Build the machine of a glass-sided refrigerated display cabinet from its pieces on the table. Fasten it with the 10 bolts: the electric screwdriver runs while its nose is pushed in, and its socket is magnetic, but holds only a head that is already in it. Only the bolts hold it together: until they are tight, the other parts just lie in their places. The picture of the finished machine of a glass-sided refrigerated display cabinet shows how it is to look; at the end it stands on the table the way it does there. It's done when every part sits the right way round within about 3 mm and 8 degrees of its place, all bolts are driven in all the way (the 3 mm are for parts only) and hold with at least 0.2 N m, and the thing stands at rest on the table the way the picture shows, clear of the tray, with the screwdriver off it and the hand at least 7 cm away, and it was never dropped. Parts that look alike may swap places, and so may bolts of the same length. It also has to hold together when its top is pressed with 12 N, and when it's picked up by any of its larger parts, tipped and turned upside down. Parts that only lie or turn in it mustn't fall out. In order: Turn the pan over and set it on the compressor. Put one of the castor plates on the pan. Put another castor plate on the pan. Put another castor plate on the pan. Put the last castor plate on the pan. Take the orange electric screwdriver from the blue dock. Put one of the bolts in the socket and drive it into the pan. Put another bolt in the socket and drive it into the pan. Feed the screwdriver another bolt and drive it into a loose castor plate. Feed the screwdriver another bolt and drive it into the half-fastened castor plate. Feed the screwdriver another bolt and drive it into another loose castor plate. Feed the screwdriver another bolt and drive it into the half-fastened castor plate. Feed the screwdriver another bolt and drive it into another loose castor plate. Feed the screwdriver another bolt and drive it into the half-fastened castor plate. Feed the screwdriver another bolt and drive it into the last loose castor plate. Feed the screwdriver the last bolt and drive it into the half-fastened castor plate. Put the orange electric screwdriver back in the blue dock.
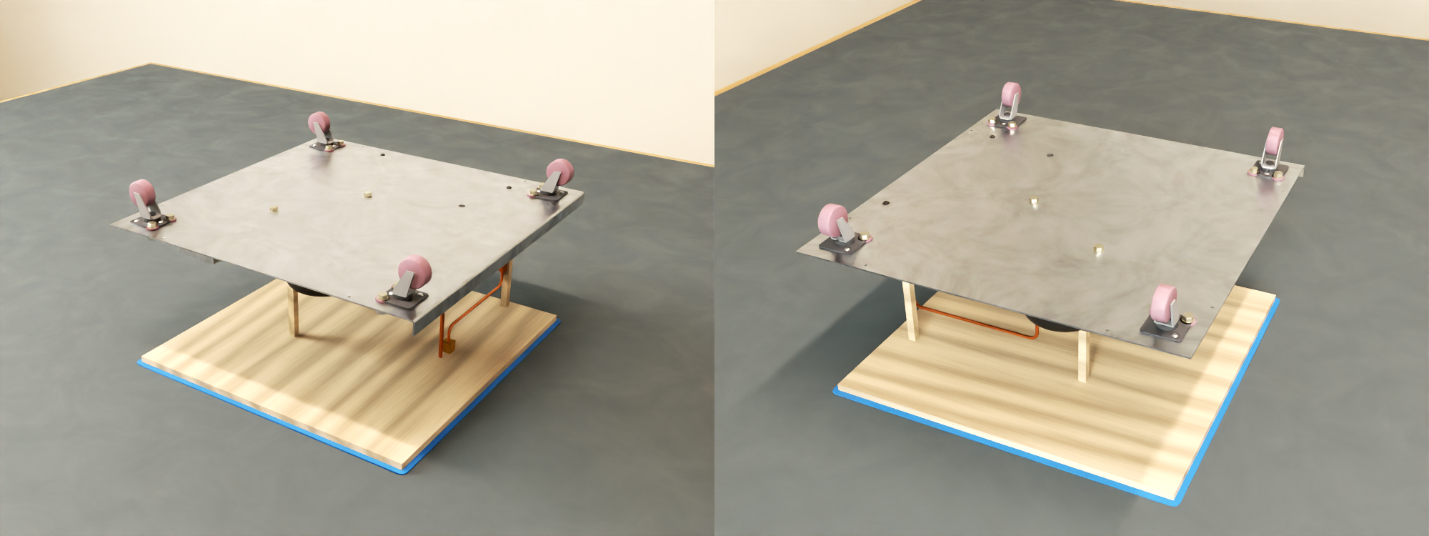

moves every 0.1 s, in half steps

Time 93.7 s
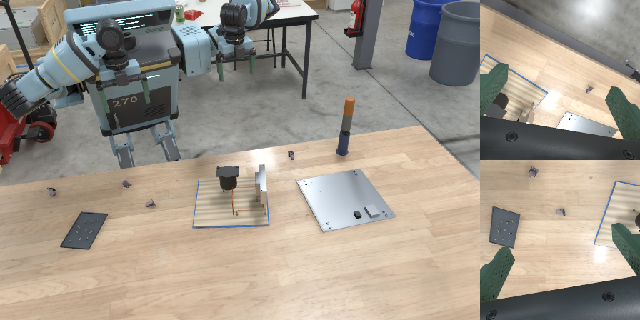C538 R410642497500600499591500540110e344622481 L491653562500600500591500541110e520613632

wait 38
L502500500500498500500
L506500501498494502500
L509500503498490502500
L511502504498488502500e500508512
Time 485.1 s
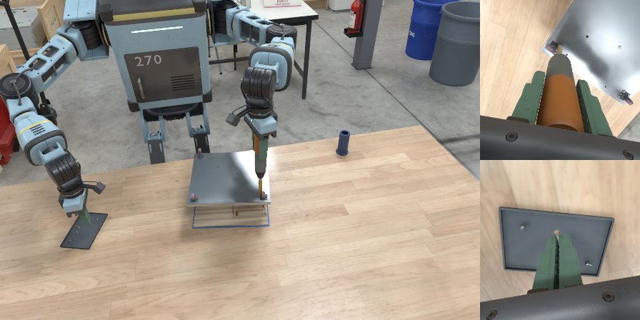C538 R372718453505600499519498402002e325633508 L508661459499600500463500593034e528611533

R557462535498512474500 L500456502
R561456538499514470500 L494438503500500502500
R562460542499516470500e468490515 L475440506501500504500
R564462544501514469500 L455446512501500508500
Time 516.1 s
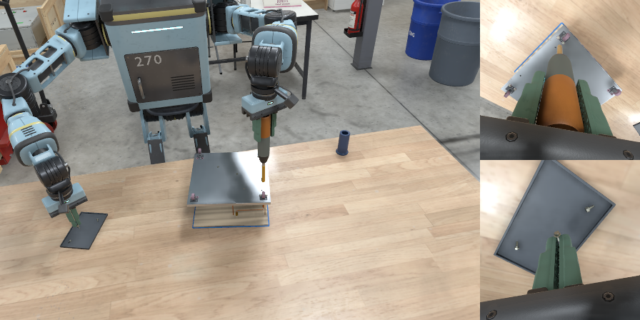C538 R363720453503600500423502437002e320634510 L510647459499600500416499446034e527600534

R556486533494478477500 L437492523502500514500
R572482543493474473500 L420502530503500516500
R582482553491470469500 L407510536503500520500
R582478553487468468500 L403516537504500522500
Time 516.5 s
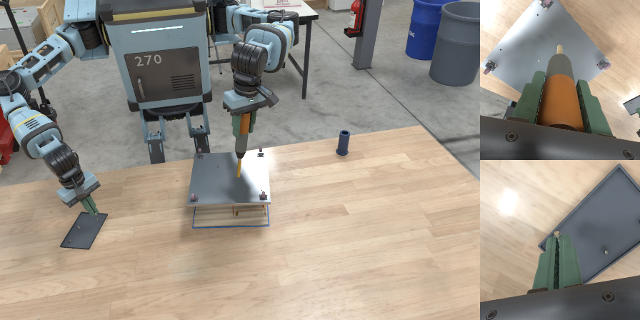C538 R377717461522598496438511423002e315633514 L494648465487599502417490446034e529602535

R582476553485470468500 L401518537504500522500
R584476551485470468500 L400520533503500520500
R584476551483470468500e489508510 L400520531504500522500
R584478553481470469500 L402522533504500522500e495522495
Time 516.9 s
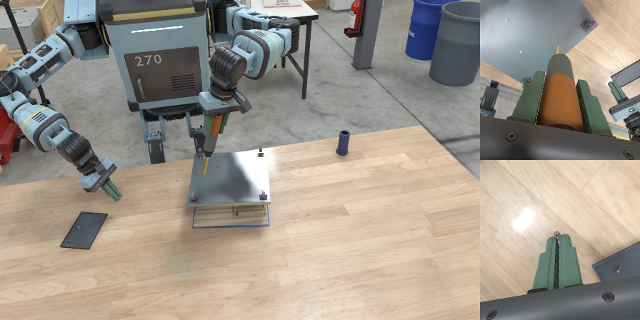C538 R395712473545589492460513409002e311635517 L472653473472596505419479445034e529607535

R582476551479474471500 L405522536504500522500
R577476550477476471500 L404522534504500522500
R568480543480478475500 L409520527503500520500
R552484534485484480500 L419522524503500518500
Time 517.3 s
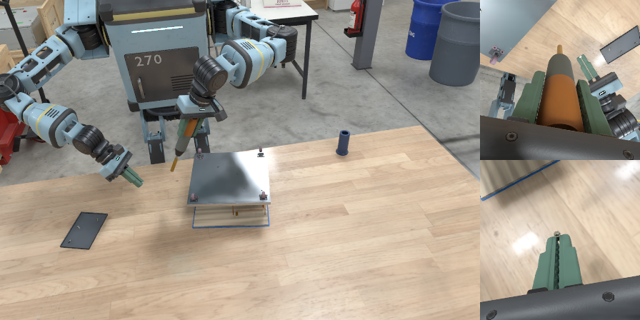C538 R412707483563577489479503402002e311639518 L452658480458590507423468445034e527613533

R538486522489490486500 L430524520502500514500
R522490512495494493500 L450522516502500510500
R513492504 L471516511499500506500
R506494499 L487510504
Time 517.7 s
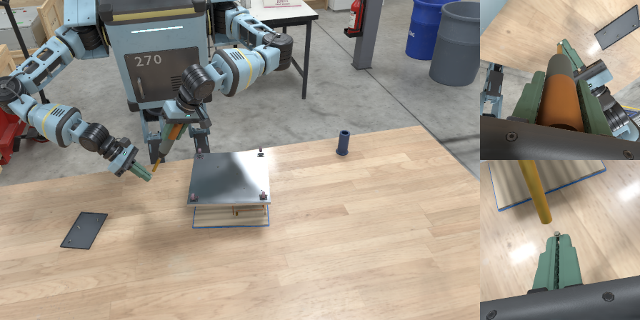C538 R418705486569572489485500401002e312640518 L441663483451587508426463444034e524618531

R502496500 L496506501
hold
hold
R500500500498500500500
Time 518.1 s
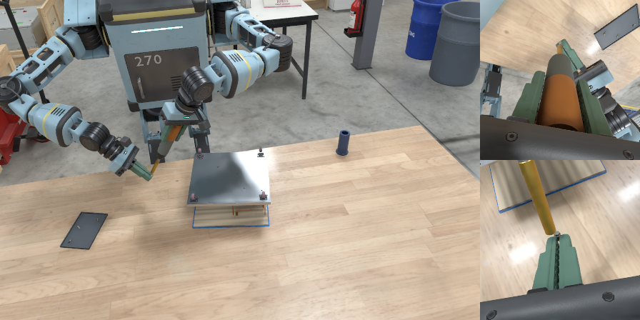C538 R418704486569572489485500401002e312640518 L440664483451587507426463444034e524618531

hold
hold
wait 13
L500500500
L500502498
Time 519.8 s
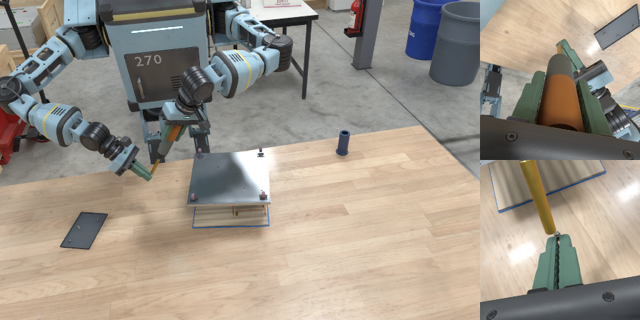C538 R418704486569572488485499401002e312640518 L440664483451587507426463444034e524618531

L501504496
L501506496
R498498500 L499506496
L498504498
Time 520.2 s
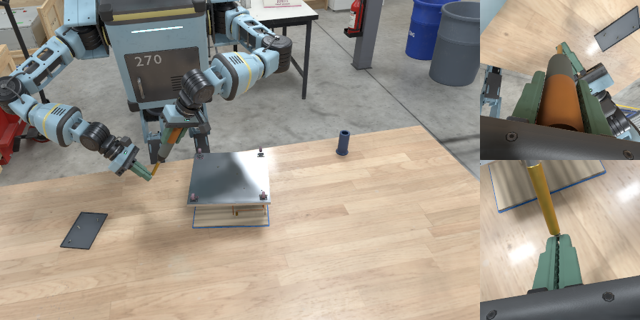C538 R418704486569572488485499401002e312640518 L440666482451587507426463444034e523619531

R500498500
L502500502
L504500501
L504500497
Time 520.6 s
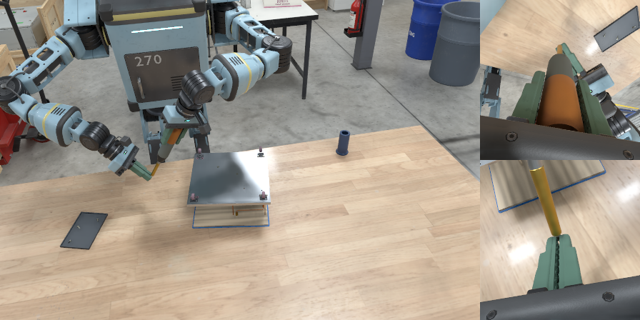C538 R418704486569572488485499401002e312640518 L440666482450586507426462444034e524620531

L499498496
L495496497
L494496501498502500500
L497496505494508501500
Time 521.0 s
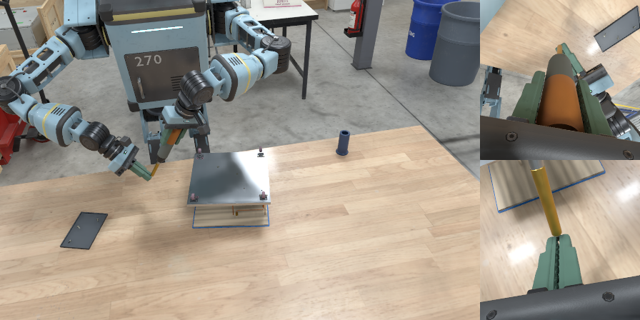C538 R418704486569572488484499401002e312640518 L440666482451587508425463445034e523619531

L499498508488520504500
L503498506479538506500
L504500501473552507500
L499500496468558505500
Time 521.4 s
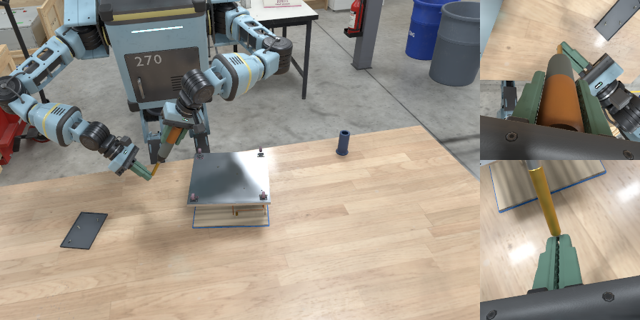C538 R418704486569572488485499401002e312640518 L440666483450587507416454472034e524621531

L497500496466560506500
L496498501466560504500
L496496503466560506500
L498498502464560506500
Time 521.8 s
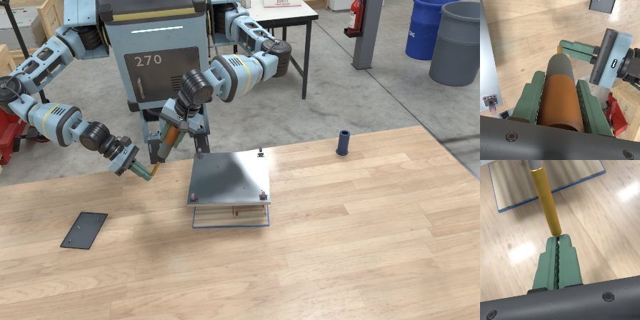C538 R418704486568572488485499401002e312640518 L439666482451587507416451523034e523623531

L499498504464560506500
L500500502466560506500e502504502
L500500502466562506500
L500500502466560506500
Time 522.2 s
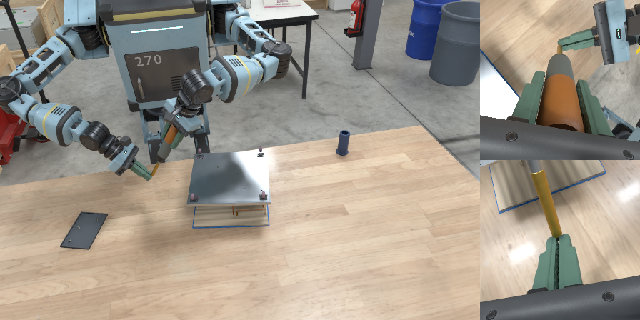C538 R418704486569572488485499401002e312640518 L439666483450587507439460568034e523624531

L502498502468556505500
L502498502474546504500
L502498502482532503500
L500498502492516501500
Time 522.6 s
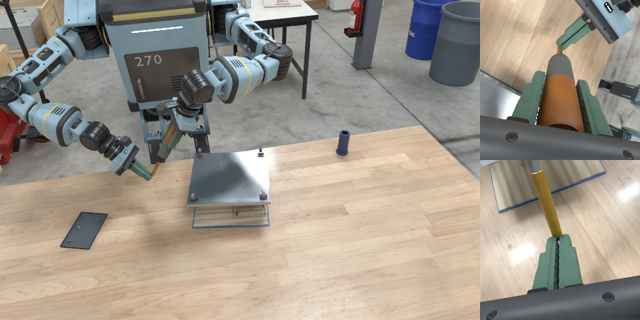C538 R418704486569572488485499401002e312640518 L439666483450586506468475591034e523626532

L500498500
hold
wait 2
L500498502502500500500
hold
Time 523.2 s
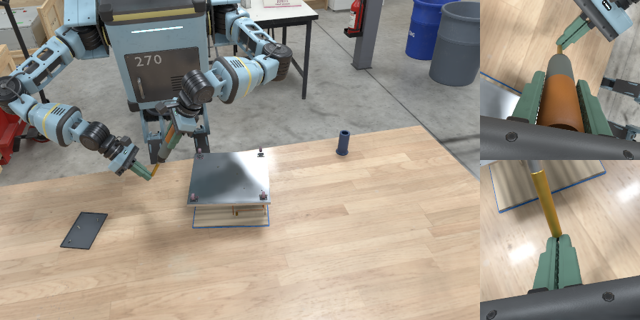C538 R418704486569572488485499401001e312640518 L439666483450586507469475592034e523626532

R500502500500500500514
R500502500500500500511
hold
hold
L502496500
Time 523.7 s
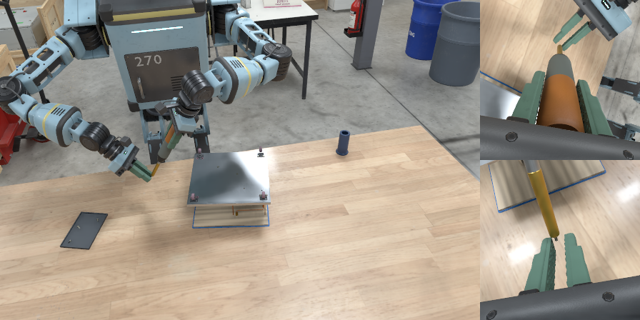C538 R418704486569572488485499401012e312640518 L439666483450586507470475592034e523626532

R496500501 L502494500
R492500501502502500500 L504492501
R484502499510510500500 L509486503500500498500
R477506494519520503500e490490504 L511478506499500496500
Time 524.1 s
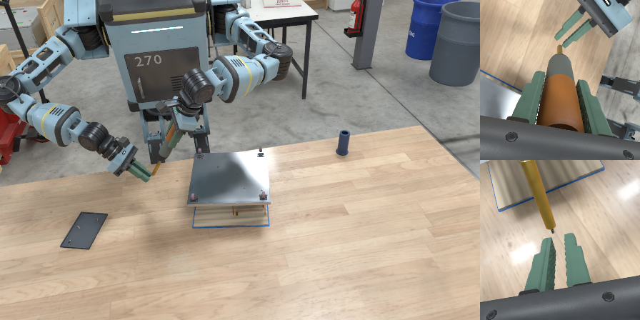C538 R416704486568572489482502402012e310640519 L440665483451587507469475592034e524625532

R465510488531534505500 L515470516498500490500
R456512481544548507503 L521464527497500484500
R453516475552560510500 L525456538496500476500
R453516471557568511495 L526450548495500470500
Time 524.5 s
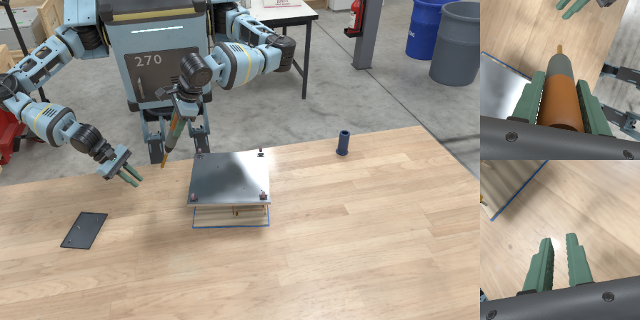C538 R407707482561579490450528418015e308639520 L445657489462592505467481592034e526618533

R453516471555574511500 L527448552497500468500
R453516471553576511500e501492496 L529450554497500468500
R452516469551578512500 L529462554497500468500
R452516469547580512500 L529476550497500468500
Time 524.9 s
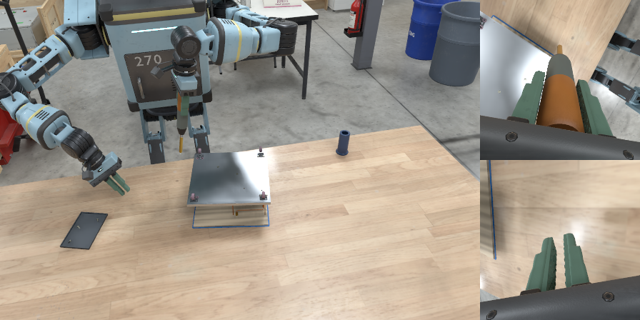C538 R397710476549587492415546474011e309637520 L451648500485599502463493593034e527606533

R451518472543582513500 L521498541498502474500
R451516472541582513500 L515516532499502482500
R453516471537584514500e508492488 L509530519500500490500e502502500
R455514471535586516500 L507534507
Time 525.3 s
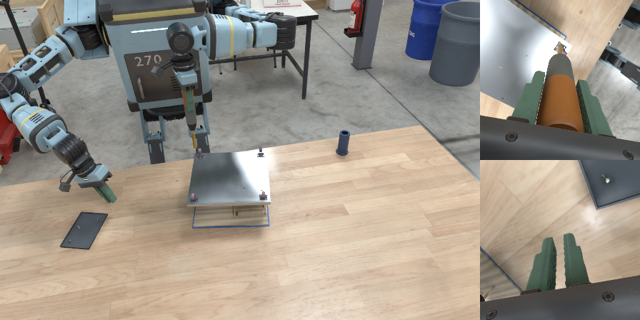C538 R386714470536593494416535542011e310637518 L454651507500600500463500593034e527603533

R453514471531586517500 L504532501
R453512471527588516500 L502524502
R453514471523590516500 L498516502
R453516471521590517500 L498508502
